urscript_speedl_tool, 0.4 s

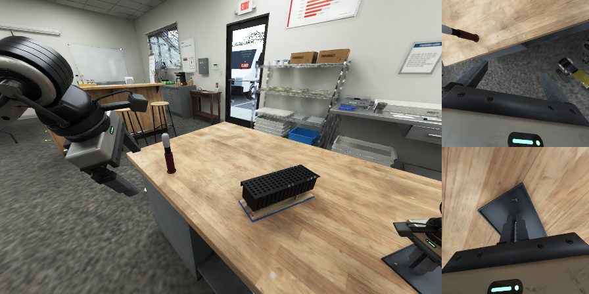R 520 464 205, 3 100 0, 0 0 100, 6. L -198 190 275, 11 91 41, 31 36 -88, 108. Base. Camera 479, 0 45 89, 100 0 0

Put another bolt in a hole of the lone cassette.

speedl(in_tool([0.034, 0.022, -0.087, -0.04, -0.16, 0.32]), a=5) # right
rq_move(254) # right
speedl(in_tool([0.000, 0.000, 0.000, 0.00, 0.00, 0.00]), a=5) # left
rq_move(5) # left
set_base([0.000, 0.000, 0.000])
